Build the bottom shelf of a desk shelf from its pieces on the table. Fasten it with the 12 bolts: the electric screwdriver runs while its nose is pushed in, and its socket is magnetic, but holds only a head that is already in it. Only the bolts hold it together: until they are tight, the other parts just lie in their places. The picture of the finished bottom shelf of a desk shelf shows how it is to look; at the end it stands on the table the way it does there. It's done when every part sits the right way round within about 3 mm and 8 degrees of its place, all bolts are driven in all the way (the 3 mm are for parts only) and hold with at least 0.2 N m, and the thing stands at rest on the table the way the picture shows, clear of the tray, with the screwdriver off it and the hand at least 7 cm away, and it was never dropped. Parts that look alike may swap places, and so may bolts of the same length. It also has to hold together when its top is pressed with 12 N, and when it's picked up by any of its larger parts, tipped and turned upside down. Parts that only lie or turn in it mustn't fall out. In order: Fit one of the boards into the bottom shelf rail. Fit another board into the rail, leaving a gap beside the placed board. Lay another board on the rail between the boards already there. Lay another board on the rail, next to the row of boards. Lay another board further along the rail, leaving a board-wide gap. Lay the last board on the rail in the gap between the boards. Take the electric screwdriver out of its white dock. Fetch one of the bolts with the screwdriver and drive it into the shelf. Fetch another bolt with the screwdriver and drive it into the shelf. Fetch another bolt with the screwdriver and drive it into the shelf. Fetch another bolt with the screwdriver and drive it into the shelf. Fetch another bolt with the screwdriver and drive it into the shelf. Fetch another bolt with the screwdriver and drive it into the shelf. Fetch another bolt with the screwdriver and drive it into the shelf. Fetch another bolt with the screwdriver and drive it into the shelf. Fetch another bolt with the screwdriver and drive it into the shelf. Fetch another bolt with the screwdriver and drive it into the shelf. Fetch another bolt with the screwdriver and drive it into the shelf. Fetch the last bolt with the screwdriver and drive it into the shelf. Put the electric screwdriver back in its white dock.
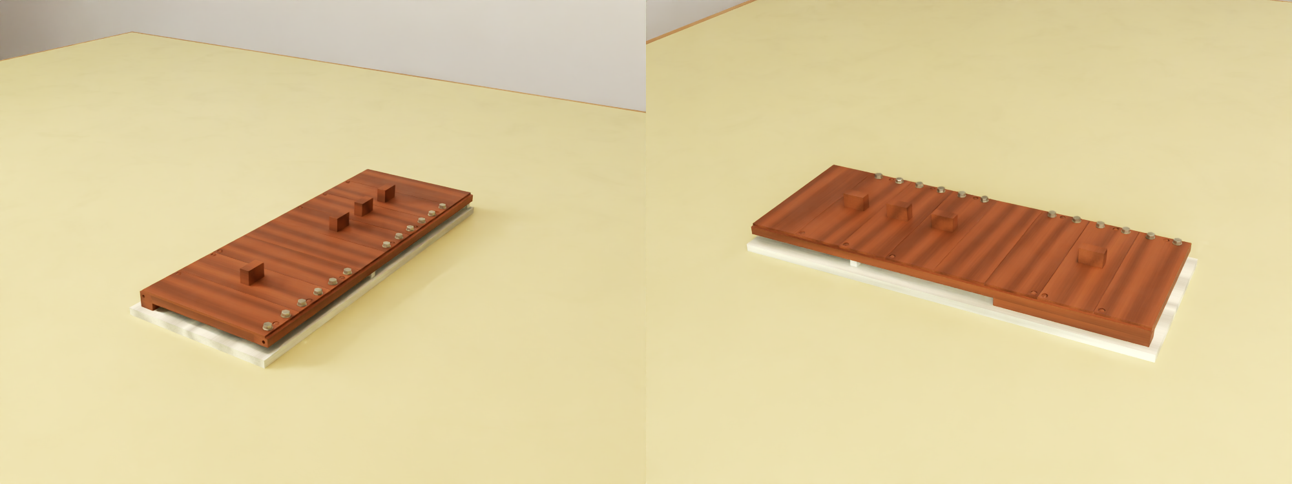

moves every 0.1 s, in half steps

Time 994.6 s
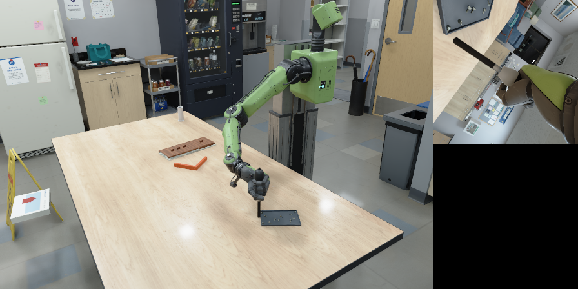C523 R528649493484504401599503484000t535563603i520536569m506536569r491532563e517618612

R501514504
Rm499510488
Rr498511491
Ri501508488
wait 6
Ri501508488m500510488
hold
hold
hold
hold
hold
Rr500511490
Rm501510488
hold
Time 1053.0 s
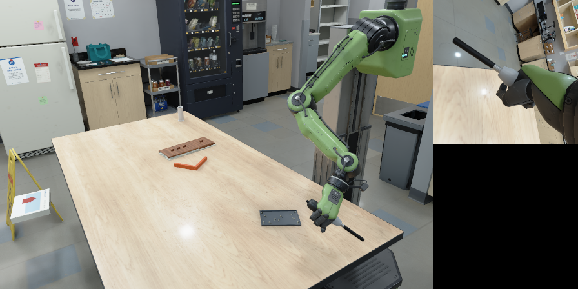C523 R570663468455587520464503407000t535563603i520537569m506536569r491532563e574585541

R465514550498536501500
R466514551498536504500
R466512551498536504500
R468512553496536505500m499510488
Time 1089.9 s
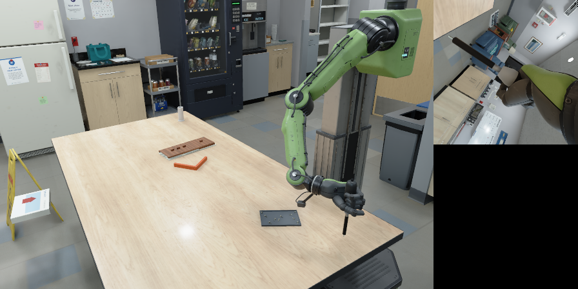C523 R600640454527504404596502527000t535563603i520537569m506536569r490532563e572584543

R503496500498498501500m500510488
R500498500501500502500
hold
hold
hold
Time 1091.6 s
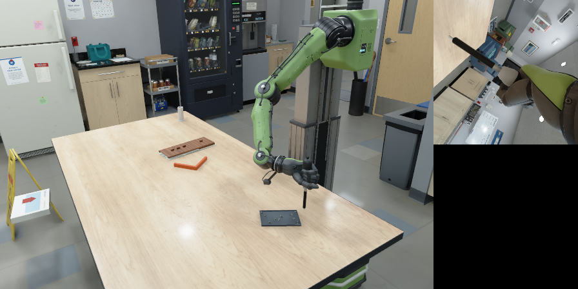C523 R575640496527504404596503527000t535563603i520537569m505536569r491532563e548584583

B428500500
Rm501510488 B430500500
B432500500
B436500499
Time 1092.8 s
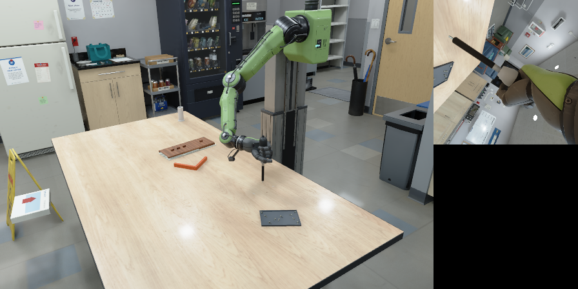C523 R545640546527503404596503527000t535563603i520537569m506536569r491532563e517584635

R494502499r498512491 B501500490
R481506505501502502500 B501500481
R467508510 B500500473
R461508515502504499500 B500500465
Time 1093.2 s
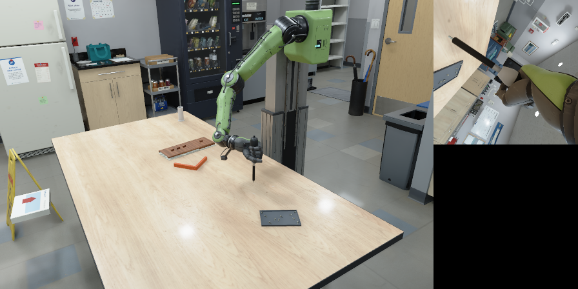C523 R535641549522504402598503522000t535563603i520537569m505536569r490532563e515584639

R461508515502504499500 B500500458
R464508515500504500500m500510488 B500500451
R467508516500504500500 B500500445
R468508517500506500500r499511491 B500500438
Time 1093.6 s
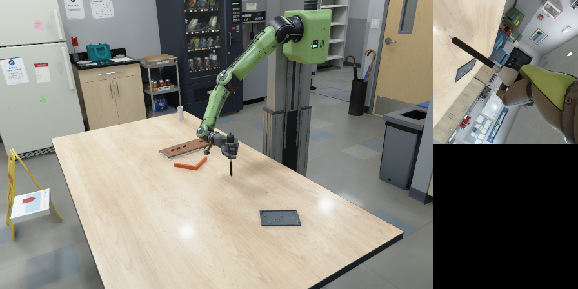C523 R505643567503504400600502503000t535563603i520537569m505536569r490532563e510585651

R469506519 B500500433
R473504521500504500500 B500500428
R478504520500504500500 B500500424
R482504519500506500500m501510488 B500500420
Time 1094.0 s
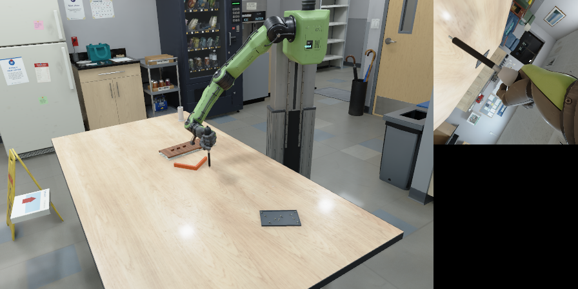C523 R477644597479503402598502479000t535563603i520537569m505536569r490532563e505586671

R485502517r500511491 B500500418
R489502516500504500500 B500500415
R493502513 B500500414
R495502509 B500500413
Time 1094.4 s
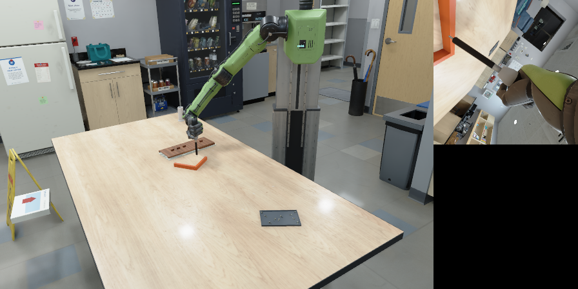C523 R459644630456502410590502456000t535563603i520537569m506536569r491532563e505587695

R496500505i501507488 B500500413
R498500501500500500500 B500500415
R500498497m500510488 B500500417
R501500492r499511491 B500500419
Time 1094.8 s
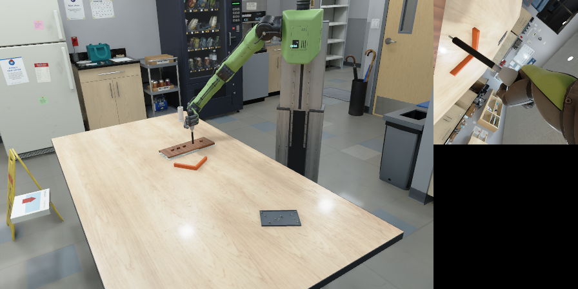C523 R448644674433502426574502433000t535563603i520537569m506536569r491532563e509587720

R501498489502498499500 B500500423
R503498485 B500500426
R502498480502496499500m499510489r498511491 B500500431
R502498476 B500500437
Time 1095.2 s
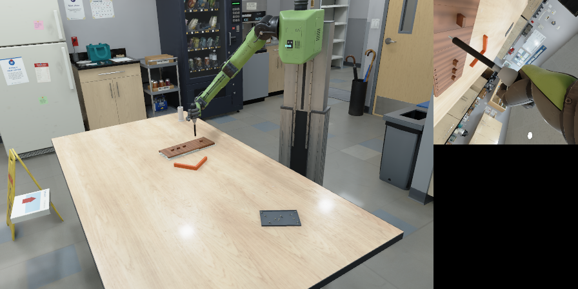C523 R448644705420502440560502420000t535563603i520537569m505536569r491532563e518586741

R501494472502496499500 B500500443
R501494469502496499500 B500500450
R500494464502496499500 B500500456
R499492463502496499500 B500500463
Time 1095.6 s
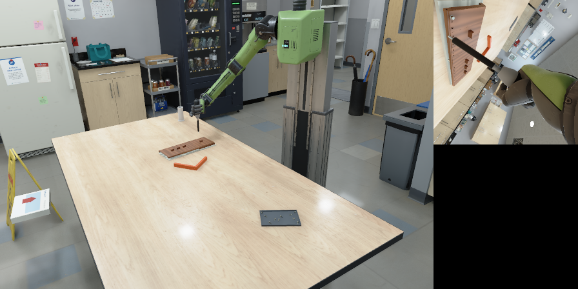C523 R451643719414503449551502414000t535563603i520537569m505536569r490532563e528586756

R499490463502496499500 B500500472
R499490460502496499500m500510489r499511491 B500500480
R500490457502496499500 B500500487
R499490460502496499500
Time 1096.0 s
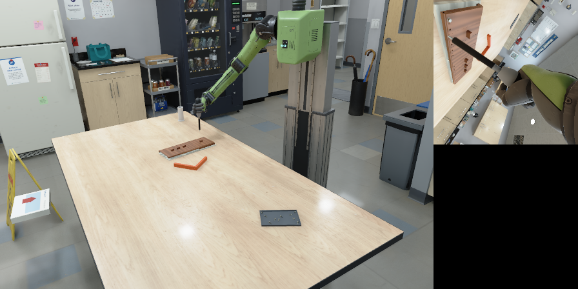C523 R453641720412503452548503412000t535563603i520537569m505536569r491532563e533584762

R500490464502496499500
R499490470
R500492480500498497500
R501496492m501510489
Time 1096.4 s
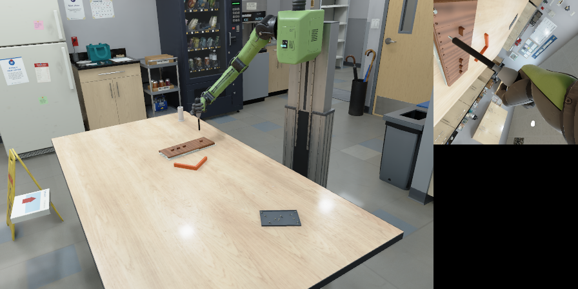C523 R453640715413504451549503413000t535563603i520537569m505536569r491532563e533584764

Rr500511491
hold
hold
Rm500510489
hold
Rr499511491
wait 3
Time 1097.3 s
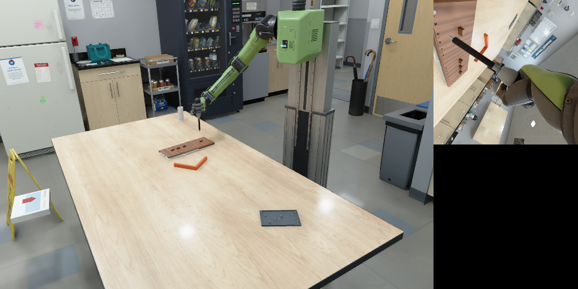C523 R453640715413504451549502413000t535563603i520537569m506536569r491532563e533583764

R502504499502502499500m499510489
R502512499502506499500r498511491
R502520499502508499500
R500522497502510499500
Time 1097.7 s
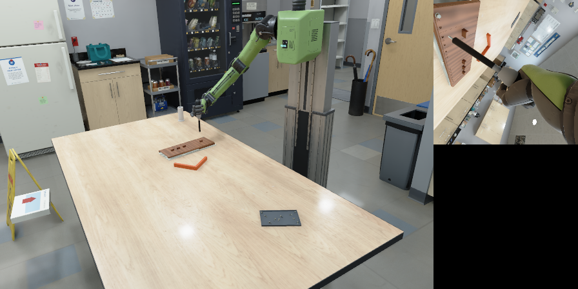C523 R453642715412504454547503412000t535563603i520537569m505536569r490532563e534585763

R500518497502508499500
R502510499m500510489
hold
hold
R500498500r499511491
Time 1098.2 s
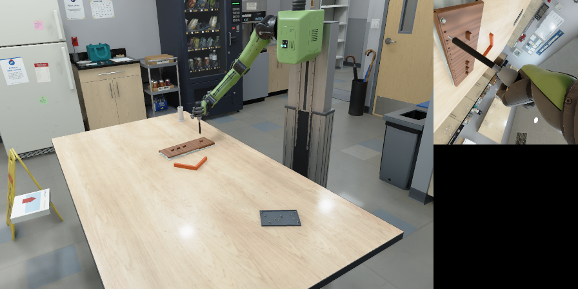C523 R453645715410505457543503410000t535563603i520537569m505536569r490532563e535587761

hold
hold
Ri501508489
hold
hold
hold
Rm501510489r500511491
hold
hold
hold
Rm500510489
Rr499511491
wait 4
Rm499510489r498511491
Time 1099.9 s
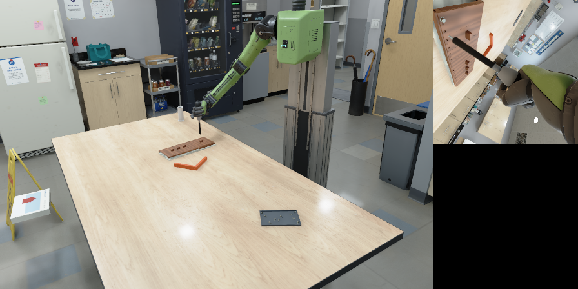C523 R453645715410505457544503410000t535563603i520537569m506536569r491532563e535587761

Ri501507488
hold
hold
hold
Rm500510489
hold
hold
hold
Rr499511491
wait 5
Rm501510489r500511491
hold
hold
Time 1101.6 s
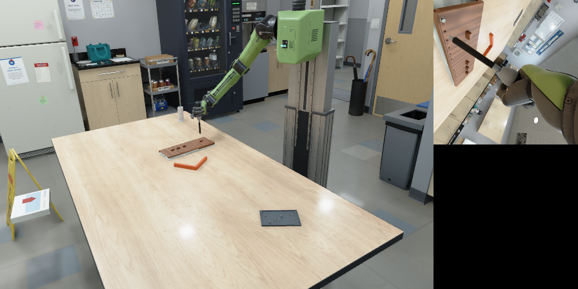C523 R453645715410505457544503410000t535563603i520537569m506536569r491532563e535587761

hold
Rm500510489
hold
Rr499511491
hold
hold
hold
Rm499510489r498511491
hold
hold
hold
hold
Rm500510489
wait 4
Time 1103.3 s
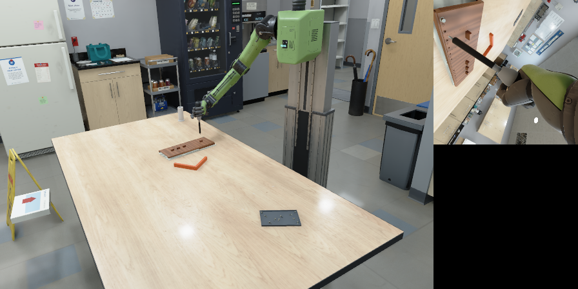C523 R453645715410505457544503410000t535563603i520537569m505536569r490532563e535587761

Rr499511491
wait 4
Rm501510489r500512491
hold
hold
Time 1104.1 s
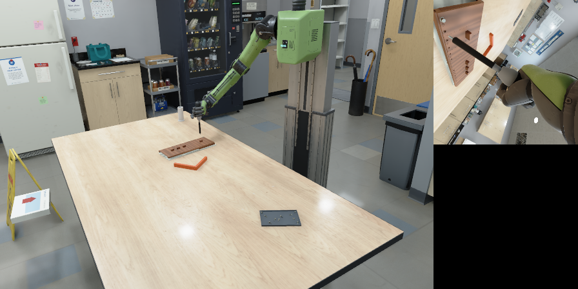C523 R453645715410505457544503410000t535563603i520537569m506536569r491532563e535587761

Rm500510489
hold
hold
hold
Rr498511491
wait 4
Rm499510489
hold
hold
hold
Rm500510489
hold
hold
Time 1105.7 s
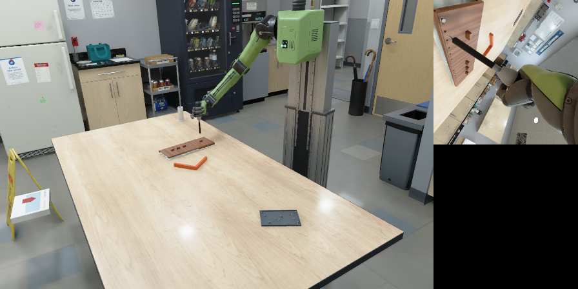C523 R453645715410505457544503410000t535563603i520537569m505536569r491532563e535587761

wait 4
Rr500512491
R502500499
R501504494499502498500
R500508490499504498500
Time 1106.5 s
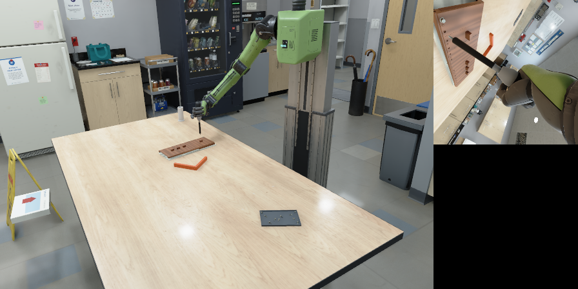C523 R453645715410505457543503410000t535563603i520537569m505536569r491532563e535587761

R499508488500506500500m501510489
R499510488500506500500r499511491
R499512493
R500510500502504499500m500510489
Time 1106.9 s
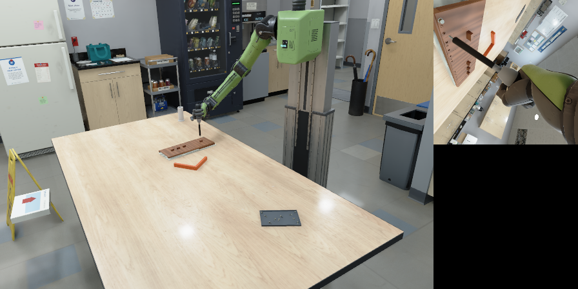C523 R452648713408504460540502408000t535563603i520537569m506536569r491532563e536590758

R498506501
R500502500r498511491
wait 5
Rm499510489
hold
hold
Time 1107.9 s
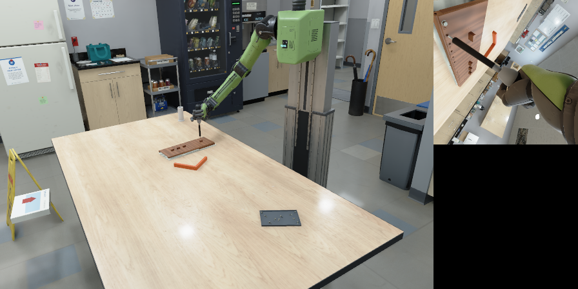C523 R452649713408504461539503408000t535563603i520537569m505536569r490532563e536590758

hold
Rm500510489
hold
hold
hold
Rr500512491
hold
hold
Ri502507489
hold
hold
Rm500510489
Rr498511491
hold
Ri501507489
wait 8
Ri501508489
hold
hold
hold
Rm501510489r499511491
hold
hold
Rm500510489
Ri500507488
hold
hold
hold
hold
Ri501507488
hold
hold
Rm499510489
hold
Rr500511491
hold
hold
hold
Rm500510489
Rr499511491
Ri502507488
hold
hold
hold
Rm500510489
hold
Rr498511491
hold
Ri501507489
hold
hold
R500500500499500498500
R500502500499502498500
R500504500
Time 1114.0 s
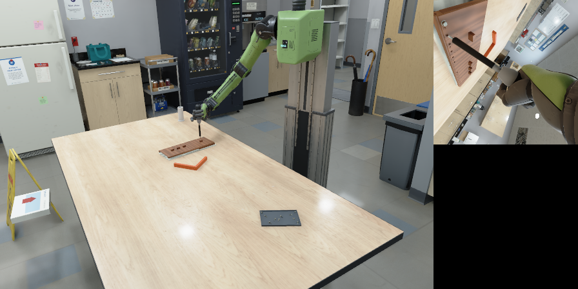C523 R452649713408504462538502408000t535563603i520537569m505536569r490532563e536591758

R500504500502502499500
Rr499511491
R502500499i500507488
hold
R502500499
